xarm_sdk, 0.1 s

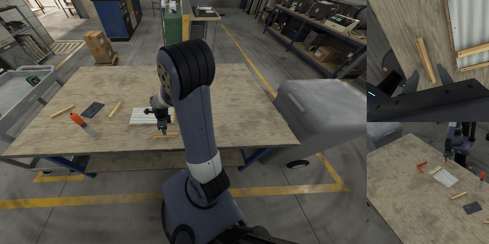R 431 51 71, 0 0 -100, 93 -37 0, 48. Base. Camera 8 123 688, 55 -25 -80, -42 -91 0
arm.set_servo_cartesian([431.3, 51.0, 71.1, 180.0, 0.0, 68.2])
arm.set_gripper_position(373)
base.move(0.0, 0.0, 0.0)

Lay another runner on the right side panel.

arm.set_servo_cartesian([426.0, 55.3, 71.7, 180.6, 0.0, 70.6])
base.move(-0.1, -0.2, 0.0)
